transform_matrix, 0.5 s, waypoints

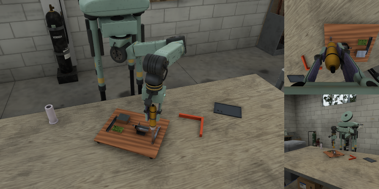R 761 18 188, -2 -1 -100, -59 -81 1, 29. Base. Camera 1392 -207 779, -78 22 -58, 28 96 -1
matrix: 0.805 -0.593 -0.016 0.761 -0.593 -0.805 -0.006 0.018 -0.009 0.014 -1.000 0.188; gripper: 0.029
base: 0.000 0.000 0.000

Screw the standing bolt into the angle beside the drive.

matrix: 0.805 -0.593 -0.019 0.761 -0.593 -0.805 -0.022 0.018 -0.002 0.029 -1.000 0.182; gripper: 0.001
base: 0.000 -0.001 0.000
